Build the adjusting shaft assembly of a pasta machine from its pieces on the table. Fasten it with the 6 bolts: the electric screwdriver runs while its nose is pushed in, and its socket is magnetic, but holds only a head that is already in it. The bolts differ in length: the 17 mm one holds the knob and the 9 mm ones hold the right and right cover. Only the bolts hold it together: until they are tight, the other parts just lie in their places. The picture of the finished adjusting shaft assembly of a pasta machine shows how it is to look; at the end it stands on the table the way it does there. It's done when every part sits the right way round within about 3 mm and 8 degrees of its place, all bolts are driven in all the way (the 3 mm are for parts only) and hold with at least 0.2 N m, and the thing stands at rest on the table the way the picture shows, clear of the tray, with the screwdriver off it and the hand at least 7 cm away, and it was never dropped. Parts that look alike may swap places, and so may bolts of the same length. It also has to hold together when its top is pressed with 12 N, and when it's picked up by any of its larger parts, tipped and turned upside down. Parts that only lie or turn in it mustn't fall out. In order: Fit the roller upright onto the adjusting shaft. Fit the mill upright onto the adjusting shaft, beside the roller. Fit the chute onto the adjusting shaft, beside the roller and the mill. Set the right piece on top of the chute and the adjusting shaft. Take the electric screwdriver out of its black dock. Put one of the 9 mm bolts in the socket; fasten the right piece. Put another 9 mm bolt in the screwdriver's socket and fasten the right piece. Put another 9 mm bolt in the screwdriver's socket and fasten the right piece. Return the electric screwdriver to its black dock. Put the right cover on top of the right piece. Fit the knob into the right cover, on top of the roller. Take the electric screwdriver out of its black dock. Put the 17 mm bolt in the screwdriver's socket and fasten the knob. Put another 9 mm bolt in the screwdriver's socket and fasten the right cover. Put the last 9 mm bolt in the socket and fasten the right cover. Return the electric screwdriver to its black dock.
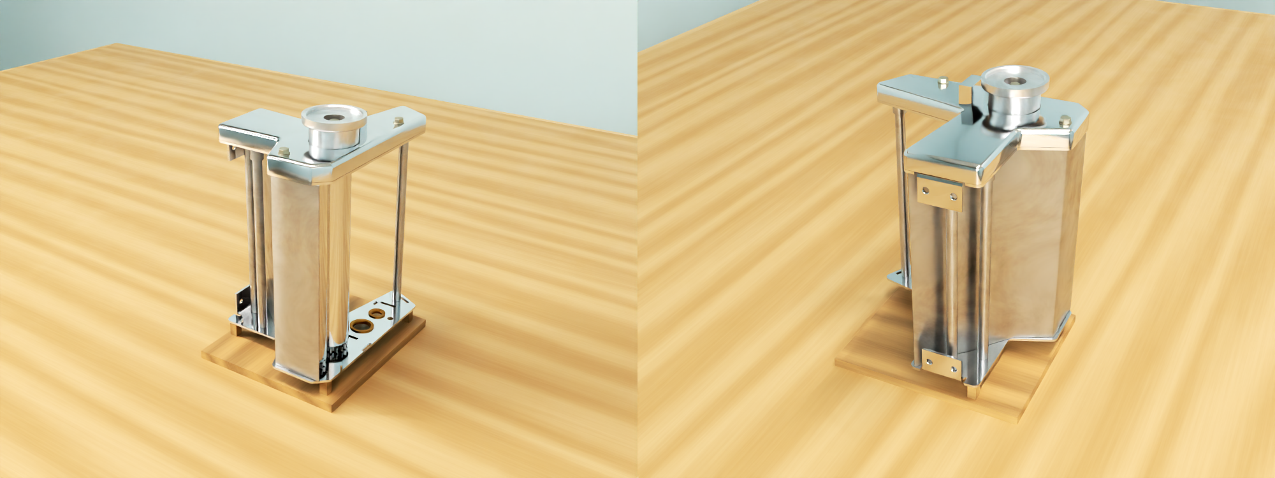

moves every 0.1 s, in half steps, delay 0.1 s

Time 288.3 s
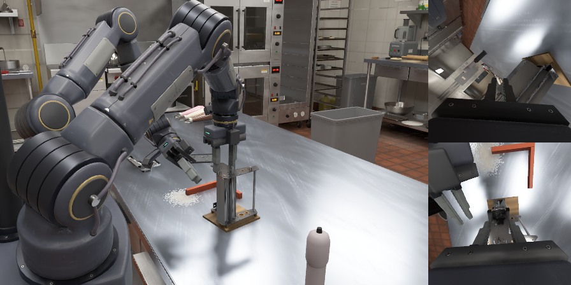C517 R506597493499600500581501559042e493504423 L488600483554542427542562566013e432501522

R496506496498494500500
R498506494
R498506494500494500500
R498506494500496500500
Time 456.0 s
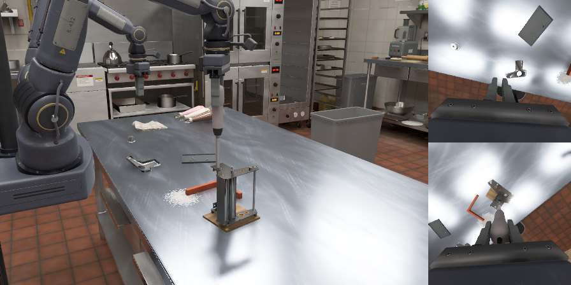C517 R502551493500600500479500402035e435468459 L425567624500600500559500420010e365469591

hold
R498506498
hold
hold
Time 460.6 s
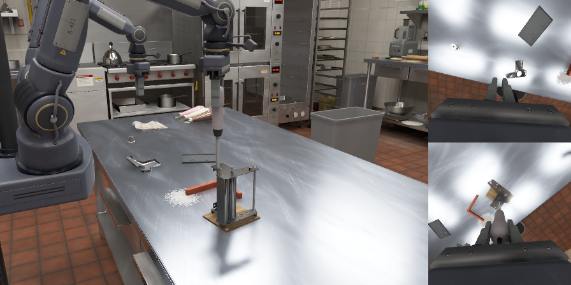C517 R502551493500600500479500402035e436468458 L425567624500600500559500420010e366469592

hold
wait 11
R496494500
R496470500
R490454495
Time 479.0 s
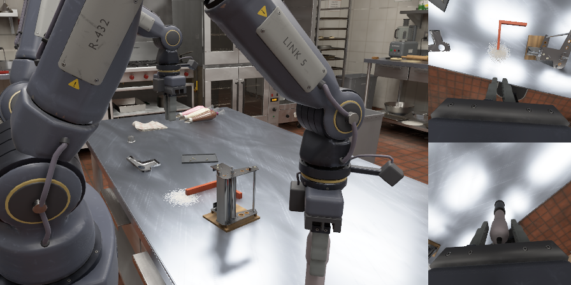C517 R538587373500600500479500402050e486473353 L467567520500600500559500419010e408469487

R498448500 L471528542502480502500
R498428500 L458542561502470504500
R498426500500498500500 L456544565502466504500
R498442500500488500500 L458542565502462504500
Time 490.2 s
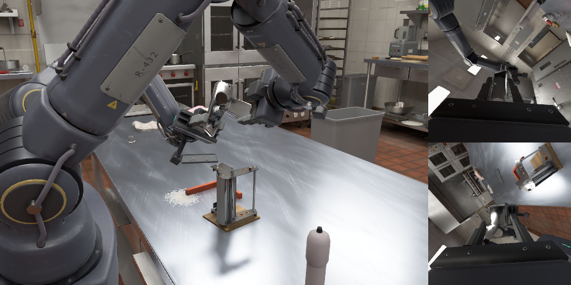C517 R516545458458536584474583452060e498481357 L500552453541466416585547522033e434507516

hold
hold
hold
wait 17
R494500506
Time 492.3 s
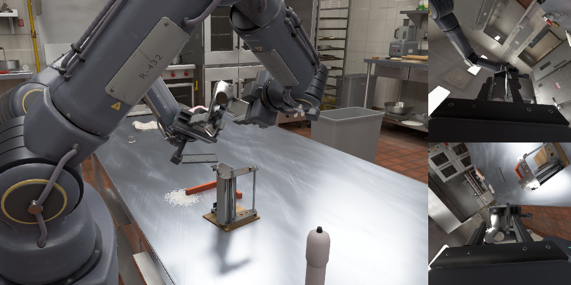C517 R514545461459535584473584452060e499482359 L500552454541466415585547523033e434506516

R491504517502500502500
R490506523
R490508523
R491504515
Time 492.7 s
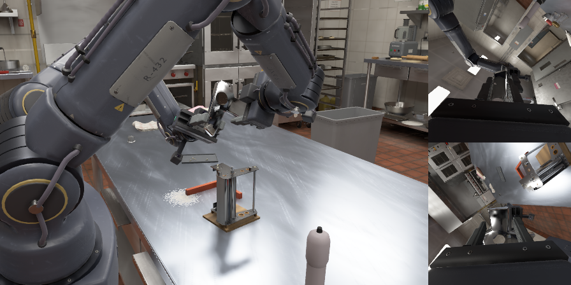C517 R513547465458533584472584453060e501483361 L500552454541466415585547523033e434506516

hold
hold
R498498498500500500460
R498498498500500500460
R498500498500500500460
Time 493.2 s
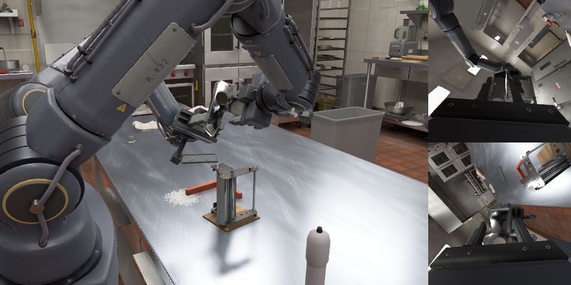C517 R512547466458533585472584453060e501483361 L500552454541466415585547523033e434506516

R498500498
R498498498500500500460
R498498498500500500490
R498498498500500500490
R498498498500500500490
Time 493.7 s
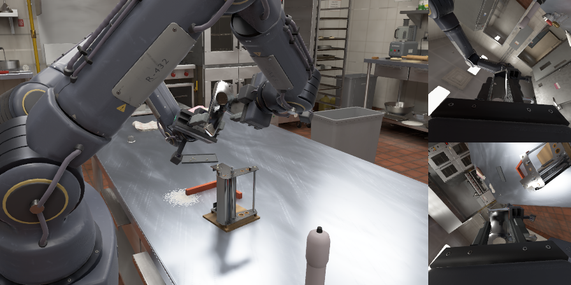C517 R512547466458533585472584453042e501483361 L499552454541466415585547523033e434506516

hold
L498498498500498500500
hold
hold
R498500498500500500500
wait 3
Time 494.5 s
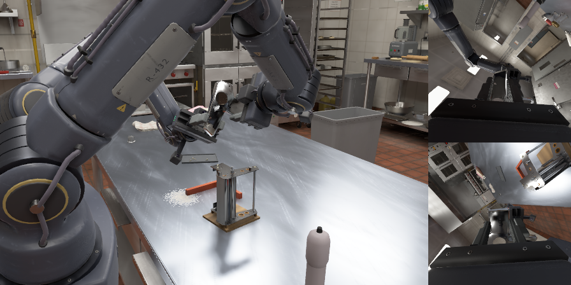C517 R512547466458533584472584453042e501483362 L499552454542466416585547523033e434506516

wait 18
L498500498500500500518
hold
R498498500
hold
hold
hold
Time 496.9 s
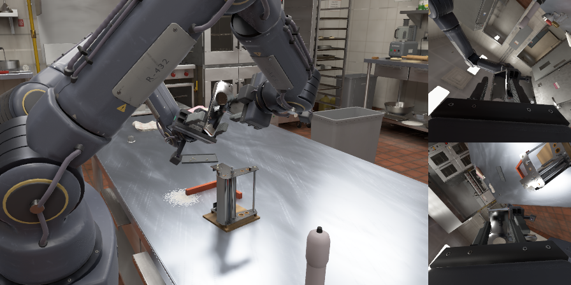C517 R512547466458534584472584453042e501483362 L499552454542466416585547523051e434506516

L493504511
L480512533
L471520552506500500500
R498498498 L470522554518498497500
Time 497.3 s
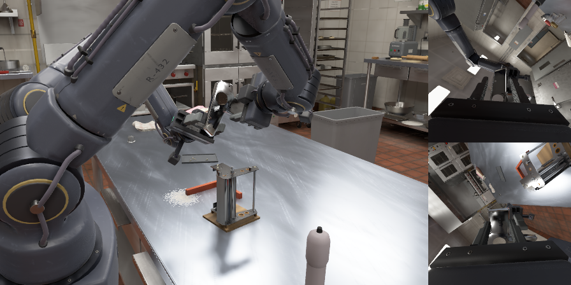C517 R512547466458534584472584453042e501483362 L496554460542467415585547524051e431507518

R496504502500498494500 L473520550528496496500
R495514512499492480500 L479516540534494496500
R493524520498488468500 L480512533538496495500
R493526520498486464500 L482510531540498495500
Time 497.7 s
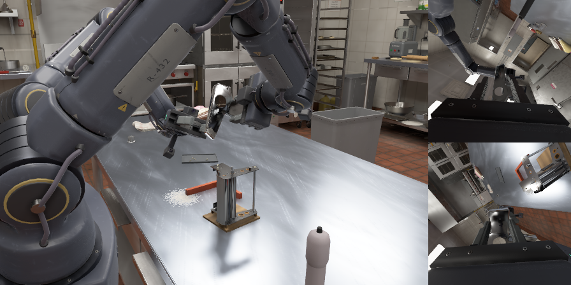C517 R512549468458538583481585451042e501484363 L492558468544482412585539534051e426502517

R493526518498486464500 L484510529540498495500
R493524517498486464500 L484510527538500495500
R493522517498484464500 L484508527538502495500
R495520514498482466500 L484508527538502495500
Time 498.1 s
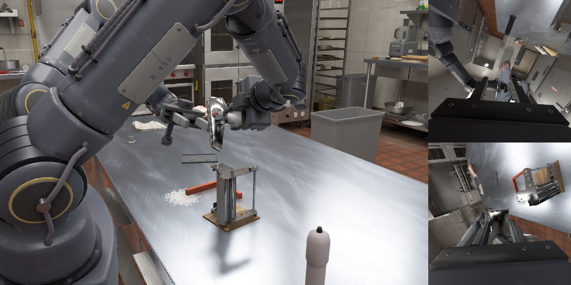C517 R511555472461550578509586449042e500484368 L489560474544505410586525544051e421494513

R495520514496482466500 L486506525540504493500
R493518513496482466500 L486506525540504495500
R493516513496480466500 L484506525538506495500
R495518510496480468500 L484506525538506495500
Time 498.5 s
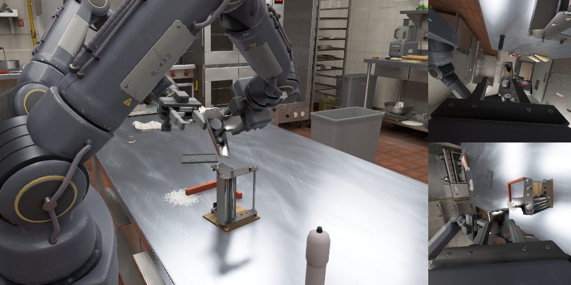C517 R510559475465561571536579450042e499483373 L486562480543528414588509547051e417486508

R495518512494478468500 L486508525538508497500
R495518510494478470500 L486506527538510497500
R495516510494476470500 L484506525536510498500
R497516510494476470500 L484506527538512497500
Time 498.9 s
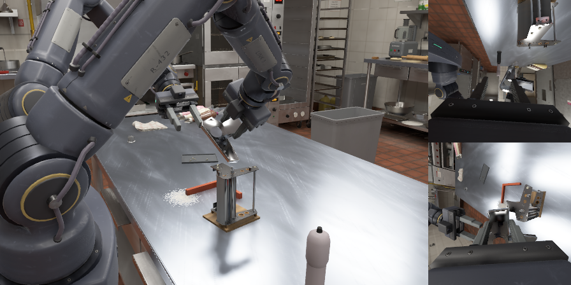C517 R509563478468571563559567455042e497483379 L483564486539549422591495541051e413481503

R497516510494476472500 L484504525536512500500
R497516510494474472500 L486502527536514500500
R495516510492472472500 L486504527536514500500
R497516510492472474500 L484504527536516502500
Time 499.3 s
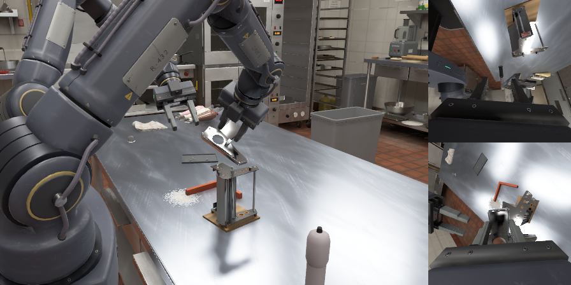C517 R509567481473580554579551465042e494483386 L480565492533567433594484530051e410476498

R495518508492472474500 L482504527536516502500
R495516508492472476500 L484504529534516502500
R495516508490472477500 L484502527534518504500
R497516510490472477500 L482502531534518506500
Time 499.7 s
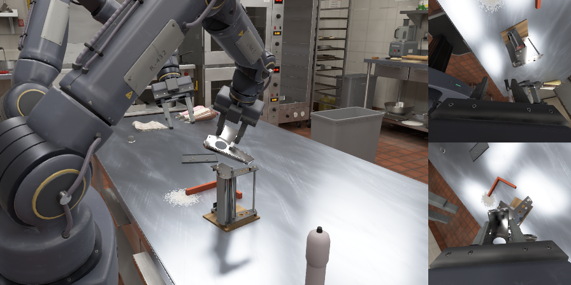C517 R508571483477587544592534480042e492484392 L477566499525582449597479515051e408473494

R497516510491470479500 L482502531534518506500
R497516510491470479500 L480502531532520506500
R497518508489468479500 L480502531532520506500
R497516508489468481500 L480500531533520508500
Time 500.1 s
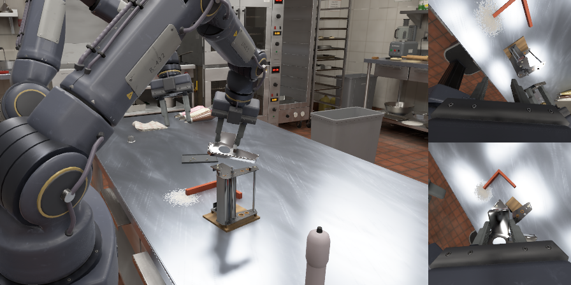C517 R507575486484594531599516502042e489487401 L473567507515594469598482494051e407471490

R497516508489468483500 L480500535533520510500
R497516510489468483500e483520541 L480500537531522512500
R495518512487468483500 L479500540531522512500
R495520512487468485500 L475500544529522512500
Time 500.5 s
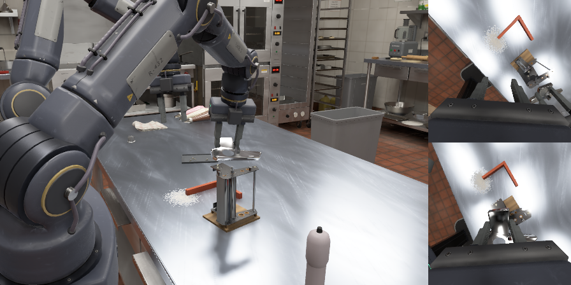C517 R507578488489597521598507521042e487490407 L470567514506599487597491478051e407470488

R495520510487468487500 L478498538525518510500
R497520510485468487500 L489498519
R495524512485466487500 L496498502
R495528512485466489500
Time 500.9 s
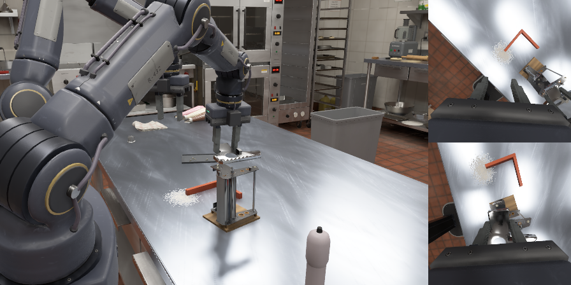C517 R506583491495599509591501542042e484496415 L467567520500600500595500468051e407469487

R497530510487472491500
R496532504492482495500
R498528500496490496500
R500516498
